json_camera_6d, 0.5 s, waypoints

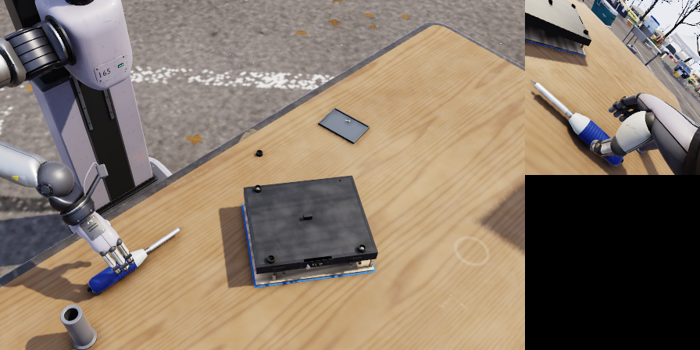R -293 156 1106, 10 55 83, 66 58 -47, 54, tips 13 6 104, 18 73 105, 3 74 105, -11 75 102. Base. Camera 1788, 1 -64 -77
{"arm": {"position": [-0.293, 0.156, 1.106], "rotation": [0.740, -0.598, 0.309, 0.665, 0.579, -0.472], "gripper": 0.054, "thumb": [0.013, 0.006, 0.104], "index": [0.018, 0.073, 0.105], "middle": [0.003, 0.074, 0.105], "ring": [-0.011, 0.075, 0.102]}, "base": [0.000, 0.000, 0.000]}

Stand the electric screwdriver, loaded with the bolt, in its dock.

{"arm": {"position": [-0.292, 0.192, 1.150], "rotation": [0.736, -0.598, 0.319, 0.670, 0.571, -0.474], "gripper": 0.054, "thumb": [0.013, 0.006, 0.104], "index": [0.018, 0.072, 0.105], "middle": [0.003, 0.072, 0.105], "ring": [-0.011, 0.074, 0.102]}, "base": [-0.001, -0.001, 0.000]}
